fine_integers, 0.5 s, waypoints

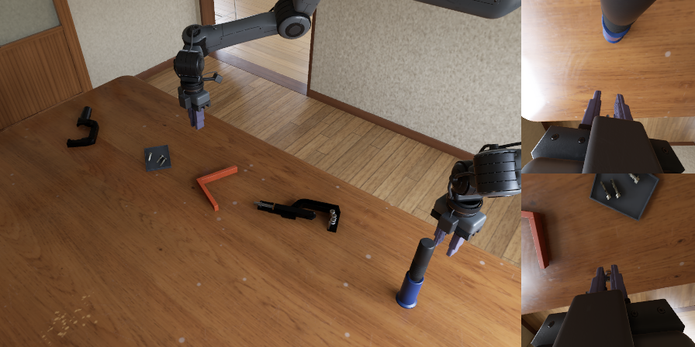R 287 -587 857, 0 0 -100, -6 -100 0, 13. L 273 216 867, 0 1 -100, -24 -97 -1, 27. Base. Camera 1044 305 1664, -57 -48 -66, -64 77 0
28655,-58660,85680,-31387,961,-5,1278,27335,21606,86654,-31128,3829,5,2666,0,0,0

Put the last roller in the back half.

28641,-58703,85696,-31393,963,-10,0,27337,21538,86677,-31135,3830,5,2666,900,9572,0
